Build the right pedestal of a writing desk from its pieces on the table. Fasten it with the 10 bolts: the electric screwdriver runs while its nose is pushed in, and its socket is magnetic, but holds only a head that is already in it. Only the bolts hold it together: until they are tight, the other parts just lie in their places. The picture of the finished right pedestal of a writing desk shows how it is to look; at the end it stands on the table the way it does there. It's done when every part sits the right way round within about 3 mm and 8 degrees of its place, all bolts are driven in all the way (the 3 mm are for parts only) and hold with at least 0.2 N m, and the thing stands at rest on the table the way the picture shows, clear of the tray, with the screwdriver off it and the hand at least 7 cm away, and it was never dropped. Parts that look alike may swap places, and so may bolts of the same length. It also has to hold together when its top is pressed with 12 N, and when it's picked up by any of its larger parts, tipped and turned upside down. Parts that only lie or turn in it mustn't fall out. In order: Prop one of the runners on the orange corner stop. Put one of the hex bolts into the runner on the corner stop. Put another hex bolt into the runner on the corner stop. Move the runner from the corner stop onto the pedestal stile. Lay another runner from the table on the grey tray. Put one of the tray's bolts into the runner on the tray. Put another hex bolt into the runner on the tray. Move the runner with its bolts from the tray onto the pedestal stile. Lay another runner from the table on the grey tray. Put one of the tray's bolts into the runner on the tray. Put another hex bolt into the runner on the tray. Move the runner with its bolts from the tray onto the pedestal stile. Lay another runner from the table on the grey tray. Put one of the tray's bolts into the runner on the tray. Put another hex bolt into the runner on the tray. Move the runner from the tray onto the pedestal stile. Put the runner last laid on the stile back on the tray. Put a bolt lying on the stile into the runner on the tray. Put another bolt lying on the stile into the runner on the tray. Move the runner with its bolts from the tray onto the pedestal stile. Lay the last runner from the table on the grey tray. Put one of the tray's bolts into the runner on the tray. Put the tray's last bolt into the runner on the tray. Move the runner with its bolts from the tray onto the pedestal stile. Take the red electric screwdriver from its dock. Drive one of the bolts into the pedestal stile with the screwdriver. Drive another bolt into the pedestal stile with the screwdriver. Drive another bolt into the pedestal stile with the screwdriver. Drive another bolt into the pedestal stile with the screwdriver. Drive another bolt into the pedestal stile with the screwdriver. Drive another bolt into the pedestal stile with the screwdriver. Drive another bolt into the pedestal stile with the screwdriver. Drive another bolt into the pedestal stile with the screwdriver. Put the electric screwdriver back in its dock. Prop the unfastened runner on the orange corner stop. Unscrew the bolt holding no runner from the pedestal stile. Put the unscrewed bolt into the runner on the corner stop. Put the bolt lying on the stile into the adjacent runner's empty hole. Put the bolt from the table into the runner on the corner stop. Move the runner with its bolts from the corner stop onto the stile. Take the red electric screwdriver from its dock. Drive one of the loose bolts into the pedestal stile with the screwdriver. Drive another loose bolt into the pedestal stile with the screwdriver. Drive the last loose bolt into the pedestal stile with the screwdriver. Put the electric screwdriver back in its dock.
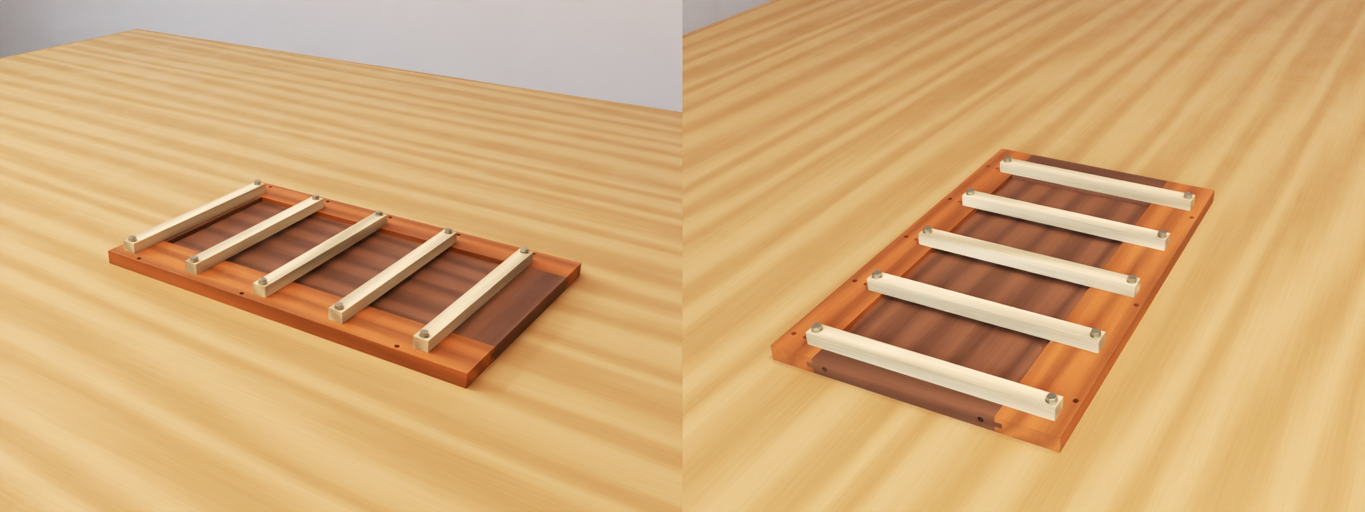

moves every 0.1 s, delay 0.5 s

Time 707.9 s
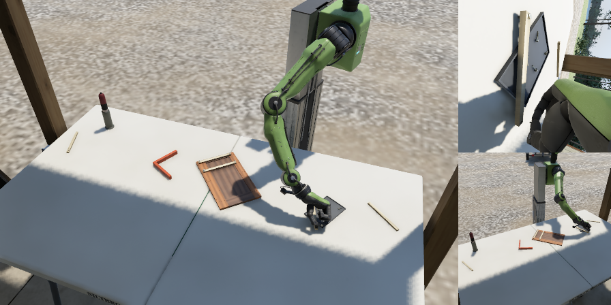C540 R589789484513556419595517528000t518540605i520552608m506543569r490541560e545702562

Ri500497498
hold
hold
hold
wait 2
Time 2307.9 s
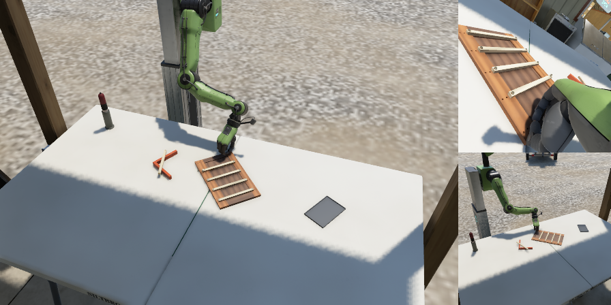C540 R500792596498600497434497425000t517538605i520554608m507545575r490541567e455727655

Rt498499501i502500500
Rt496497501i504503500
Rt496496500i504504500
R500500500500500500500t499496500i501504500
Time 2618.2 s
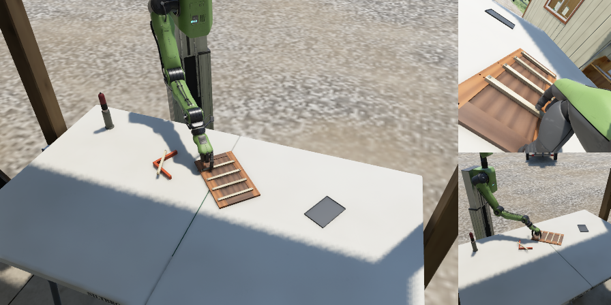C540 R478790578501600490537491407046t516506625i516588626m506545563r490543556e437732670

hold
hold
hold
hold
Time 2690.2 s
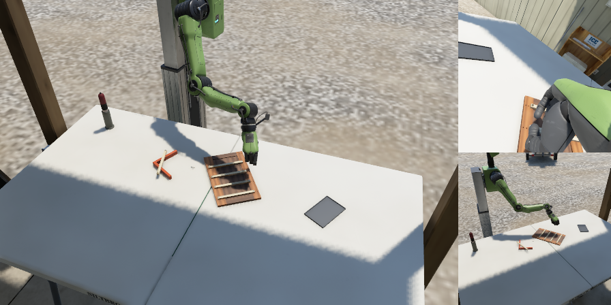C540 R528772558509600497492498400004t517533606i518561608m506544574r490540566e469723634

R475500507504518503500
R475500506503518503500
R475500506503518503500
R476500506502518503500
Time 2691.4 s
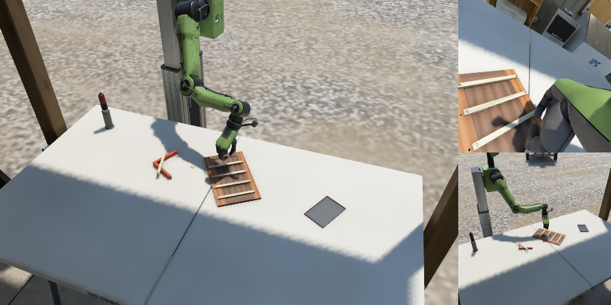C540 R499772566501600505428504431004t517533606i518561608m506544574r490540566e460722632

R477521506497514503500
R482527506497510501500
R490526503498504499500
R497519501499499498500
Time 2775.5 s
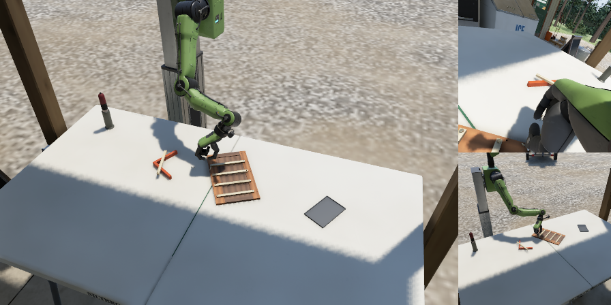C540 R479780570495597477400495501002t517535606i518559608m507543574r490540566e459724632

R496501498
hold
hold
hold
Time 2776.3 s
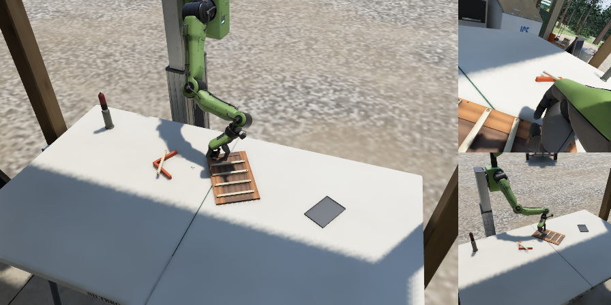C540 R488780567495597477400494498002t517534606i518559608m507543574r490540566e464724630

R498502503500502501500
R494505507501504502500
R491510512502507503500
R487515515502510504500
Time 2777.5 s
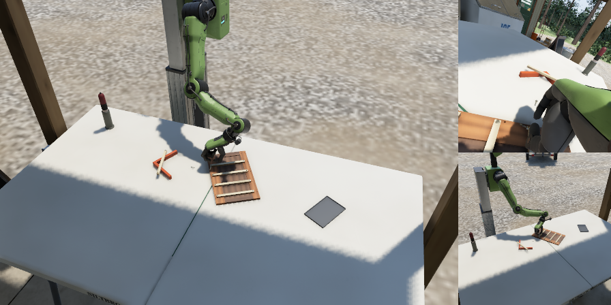C540 R481787576484597483402486515002t517534606i518559608m507543574r490540566e466726633

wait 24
R500500499500501500500
R500502498498504500500
R500505496497507500500
R499510492498505499500
R497512491500502498500
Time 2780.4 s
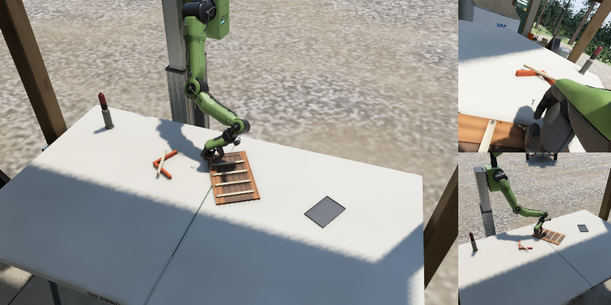C540 R480788576483597483402486516002t517534606i518559608m507543574r490540566e466726633

R498511494
R500507498500500499500
R501503500
hold
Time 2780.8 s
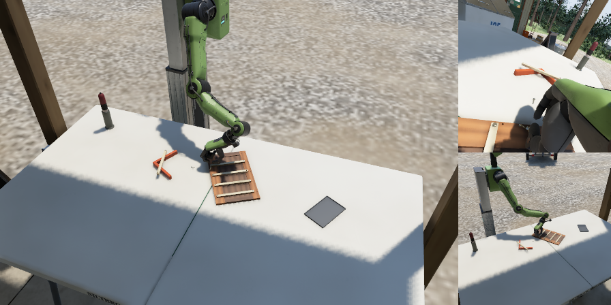C540 R480790574482597482404487523002t517534606i518559608m507543574r490540566e469725632

hold
hold
hold
hold
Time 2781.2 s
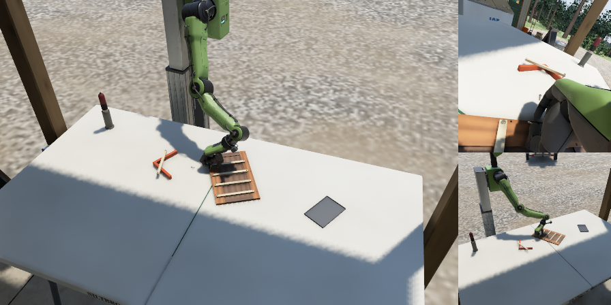C540 R480793573484597483404488524002t517534606i518559608m507543574r490540566e471725631

R500501500500500500500
hold
R500501500
R500501500
R500501500
R500501500
R500501500500500500500
R500502500
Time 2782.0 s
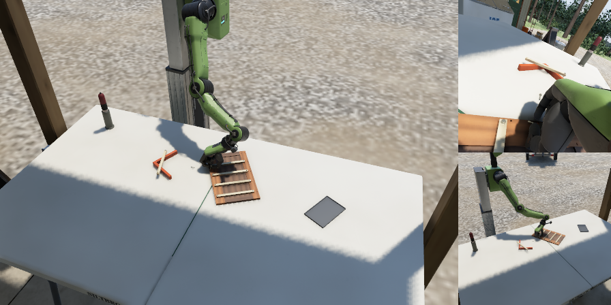C540 R479794573484597483404489524002t517534606i518559608m507543574r490540566e471725631

R500500500t500500501
hold
hold
hold
hold
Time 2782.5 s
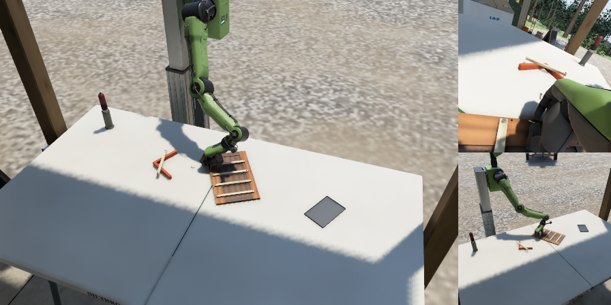C540 R479794573485597483404489524002t517535606i518559608m507543574r490540566e472725631

hold
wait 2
Rt501499501
hold
hold
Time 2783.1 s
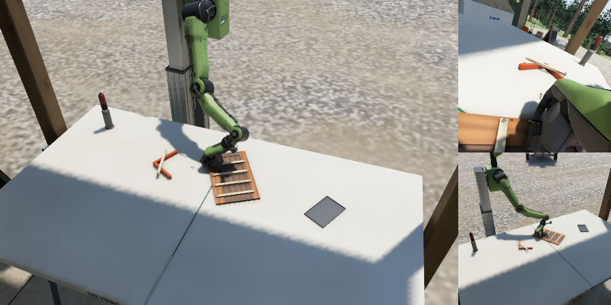C540 R480794573484597483404489524002t518535606i518559608m507543574r490540566e472725631

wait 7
R500500500t500499501
hold
hold
hold
hold
R500500500
hold
hold
hold
hold
hold
Rt500504500i501495500
hold
Ri500495500
Rt500502500i500495500
Rt500502500
Rt500503500
Rt500500499
Rt500501498i501497498m500500498r500500498
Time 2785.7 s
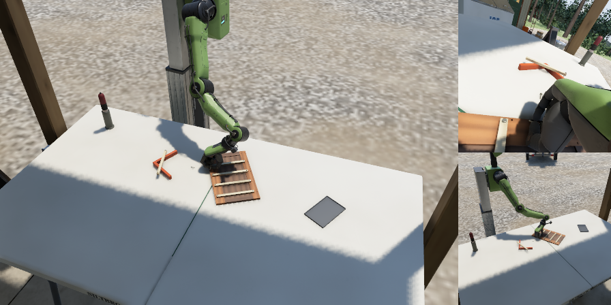C540 R480794572485597483404489524000t518538607i519554608m507543574r490540566e472725631

Rm500500497r500500497
Rt500503499m500500497r500500497
Rm500500497r500500497
Rr500501498
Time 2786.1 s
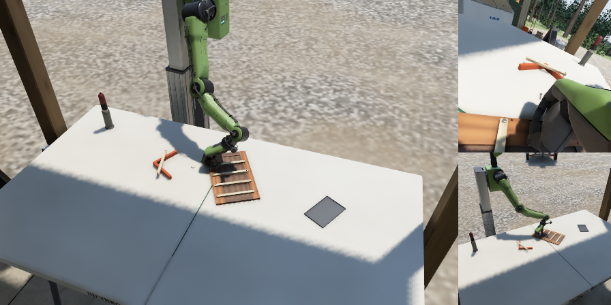C540 R480794573484597483404489524000t518539607i519552609m507543574r490540566e472725631

Ri500497498m500500498r500501498
hold
R500498500
R500493500500500501500
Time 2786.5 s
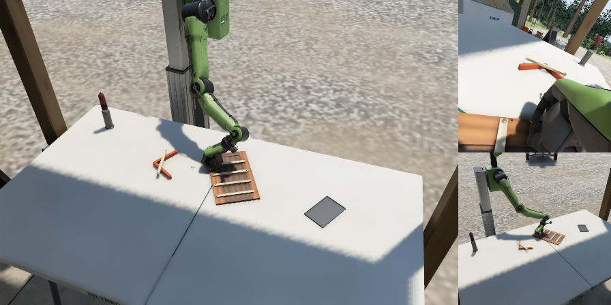C540 R480794573484597483404489524000t518539606i520552608m507543570r490540563e472725631

R500489500
R500488500499500501500
R500489500499500501500
hold
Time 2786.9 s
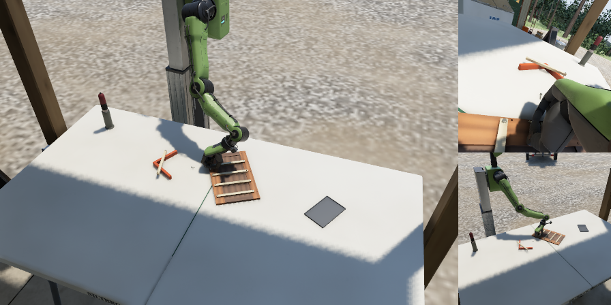C540 R480794573484597483404489524000t518539607i519552608m507543569r490541561e472725631

hold
hold
hold
hold
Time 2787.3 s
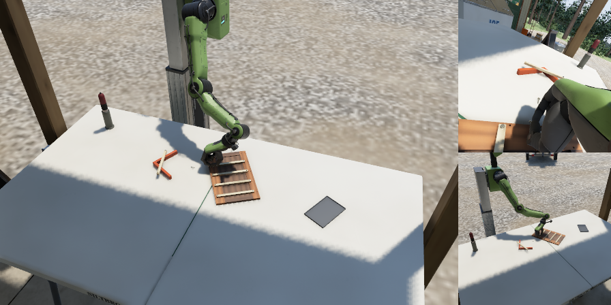C540 R480789572483597482404487524000t518539606i519552608m507543569r490541561e469724631

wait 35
Rt501502499
hold
hold
hold
hold
hold
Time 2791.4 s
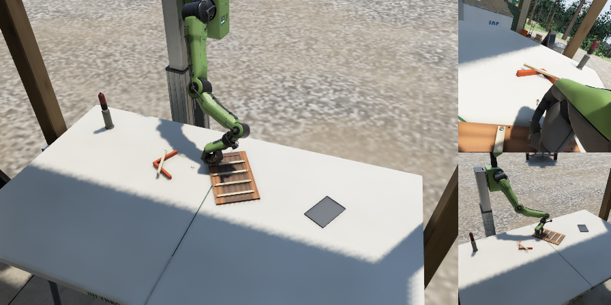C540 R480789572482597482404487524000t518539606i519552608m507543569r490541561e469724631

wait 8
Rt500502499
hold
hold
hold
hold
hold
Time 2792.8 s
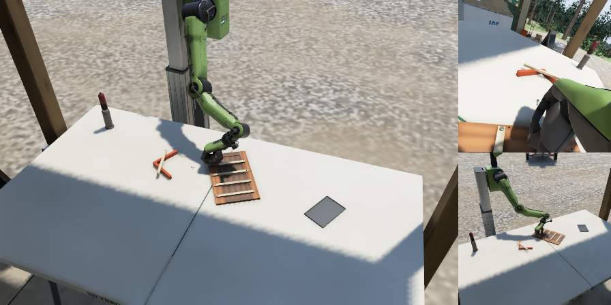C540 R480789572482597482404487524000t518539607i519552608m507543569r490541561e469724631

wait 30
R501499500501499500500
R505498500501497499500
R511497499502494497500
R516495499503490496500
R520493499503486495500
R522493499503484494500i501496497
R523493499502483494500
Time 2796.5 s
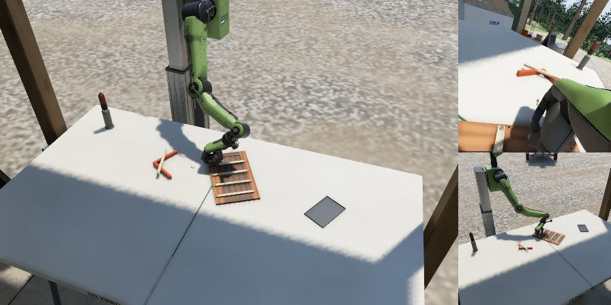C540 R480789572483597482403487523000t518539607i519552608m507543569r490541561e470724631

R523493499501483494500
R521493499500483494500
R520494499500482495500
R520494499499482495500
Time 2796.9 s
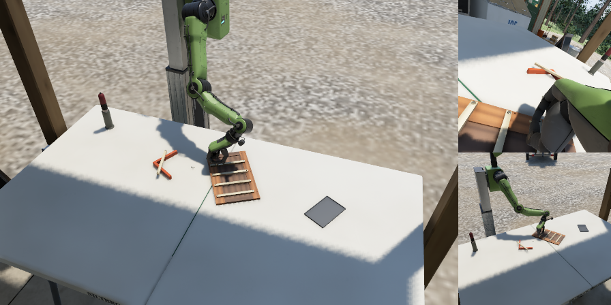C540 R489786572493599484400493502000t518539607i519552608m507543569r490541561e468725632

R520494500498482495500
R519495500498483495500
R518496500497483495500
R518495499496482495500
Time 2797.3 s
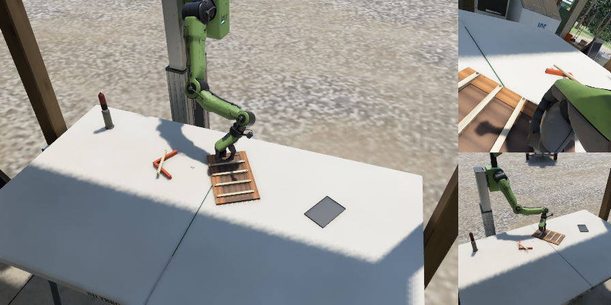C540 R499783571505599485403502476000t518539606i519551608m507543569r490541561e465727633

R518494499496482495500
R519494500496483495500
R519494500496483496500
R519493499495483496500
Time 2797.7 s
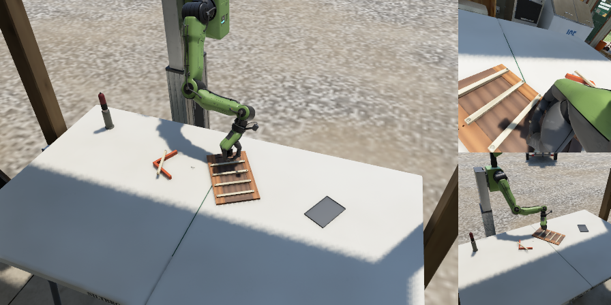C540 R507781571517597485413507451000t518539606i519551608m507543569r490541561e461728635

R519493500494483496500
R519494500494483496500
R520493500494483496500
R521492501494483496500
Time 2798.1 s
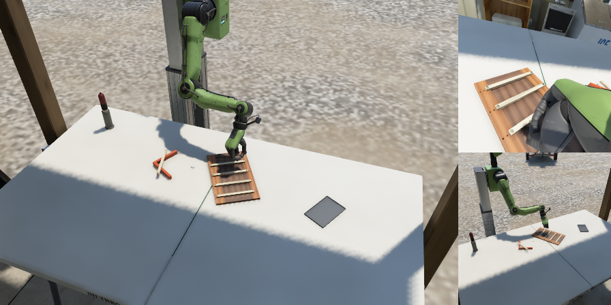C540 R516778570527595485430509429000t518539606i519551608m507543569r490541561e457728636

R522492501493483496500
R522491501493483496500
R523490501493484496500
R524490501492484496500
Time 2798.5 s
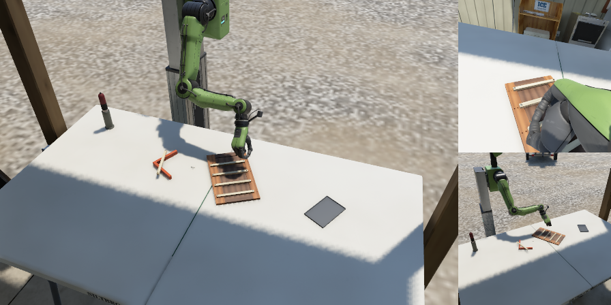C540 R524775570535592485448506415000t518539606i519551608m507543569r490541561e455728637

R524490502492485496500
R521491503493487497500
R517493502495491498500
R512495501496494498500
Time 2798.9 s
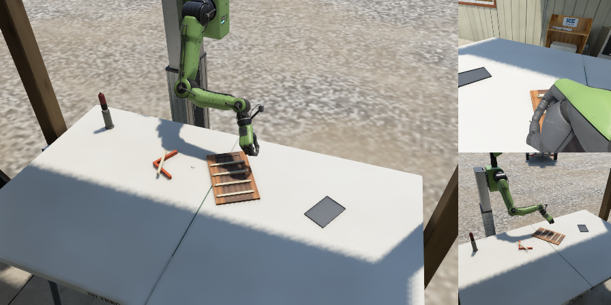C540 R535771570545588486474498403000t518539606i519551608m507543569r490541561e454728637

R506497501
hold
hold
R499500500500500500500
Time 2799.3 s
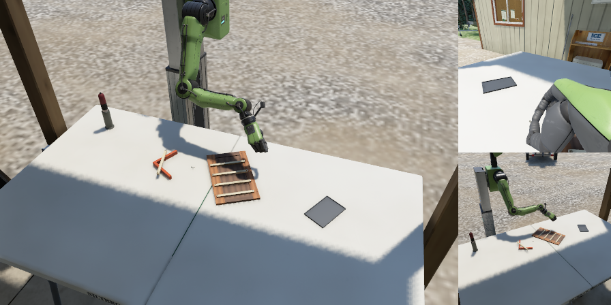C540 R545767571551585487493489401000t518539606i519551608m507543569r490541561e456729638

hold
R500500500
B501500500
B502500499
R499500499 B503500498
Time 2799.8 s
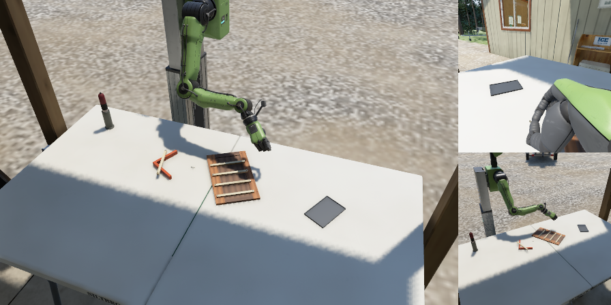C540 R546766571552584487496487401000t518539606i519551608m507543569r490541561e456729638

B504500498
R498500499 B505500497
B506500497
R499500500 B507500496
R499500500500500500500 B508500496
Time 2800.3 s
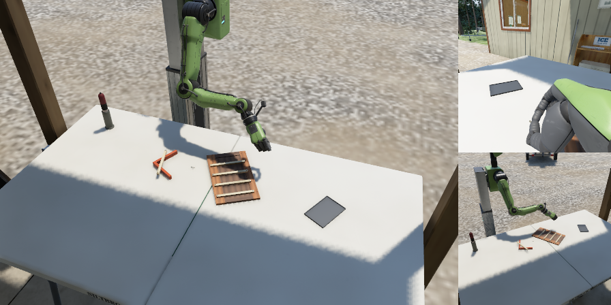C540 R546766571552584487496487401000t518539606i519551608m507543569r490541561e456729638

R499500499 B509500495
R499500499 B510500495
R499500500500501500500 B511500494
R499500500 B512500494
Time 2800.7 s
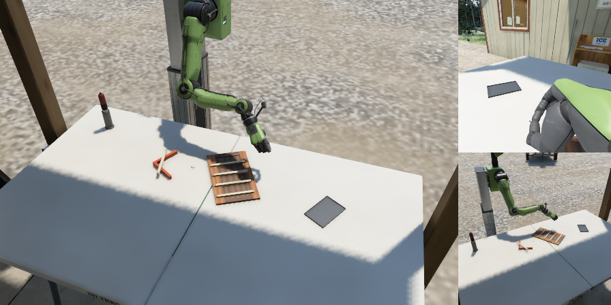C540 R546766568552584486494487401000t518539606i519551608m507543569r490541561e457729637

B512500494
B513500493
R499500500 B514500492
R498500499 B514500492
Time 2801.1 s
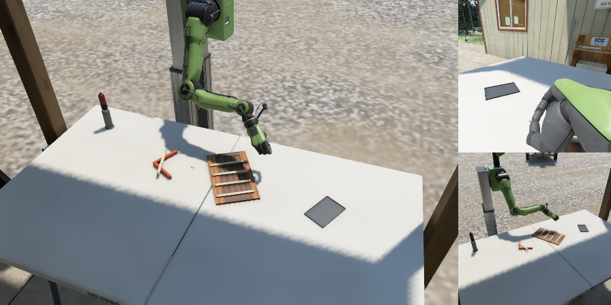C540 R547766565552584485493487401000t518539606i519551608m507543569r490541561e458729635

B515500492
Ri501497498 B515500492
B516500492
B516500491
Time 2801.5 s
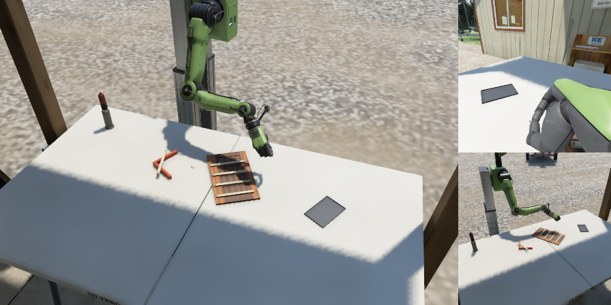C540 R548766560551584483490487401000t518539606i519551608m507543569r490541561e461729632

R499500500 B517500491
B517500491
B517500491
R499500500 B517500490
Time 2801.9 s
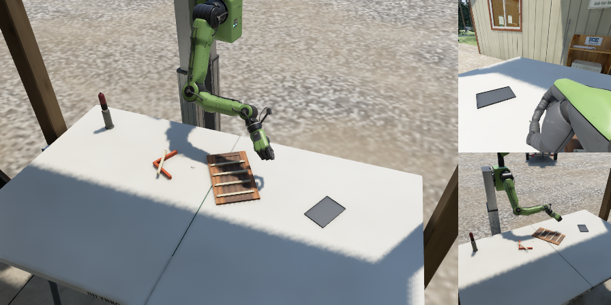C540 R549766555551584482487487402000t518539606i520551608m507543569r490541561e464729629

R499499500500501500500 B517500490
B517500490
R500500500500500500500 B517500491
R501500500 B517500491
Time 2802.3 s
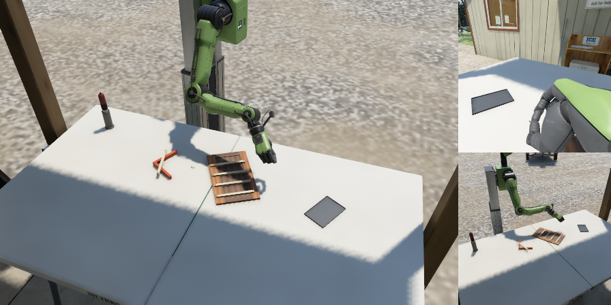C540 R551766550550584481484487402000t518539606i520551608m507543569r490541561e468728626

B517500491
B516500490
B516500491
B516500491
